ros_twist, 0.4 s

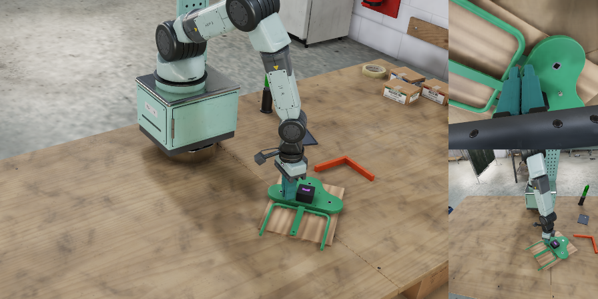R 419 74 807, 1 7 -100, -98 22 0, 6. Camera 1353 -860 1736, -68 51 -52, 57 82 5

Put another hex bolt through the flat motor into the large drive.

twist: {linear: {x: 0.002, y: -0.001, z: -0.012}, angular: {x: 0.00, y: 0.00, z: 0.00}}
gripper: {position: 0.000}
